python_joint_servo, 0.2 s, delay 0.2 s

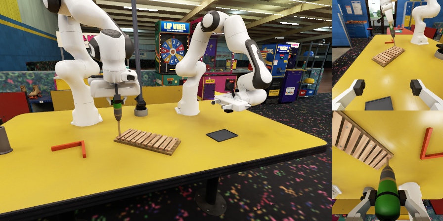R joints 47 -7 -21 143 5 58 22, 419 -168 215, -27 0 -96, 1 -100 0, 36. L joints -20 20 -6 139 65 95 19, 450 339 172, 0 -99 -11, -100 0 0, 80. Camera 1155 -174 401, -91 29 -30, 30 95 1
right.servo_j([0.816, -0.121, -0.367, 2.493, 0.088, 1.004, 0.391])
right.gripper.move(0.036)
left.servo_j([-0.348, 0.341, -0.103, 2.423, 1.128, 1.654, 0.327])
left.gripper.move(0.080)

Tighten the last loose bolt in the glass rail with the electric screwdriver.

right.servo_j([0.771, 0.154, -0.407, 2.191, 0.236, 1.285, 0.226])
right.gripper.move(0.000)
left.servo_j([-0.349, 0.343, -0.103, 2.422, 1.127, 1.655, 0.327])
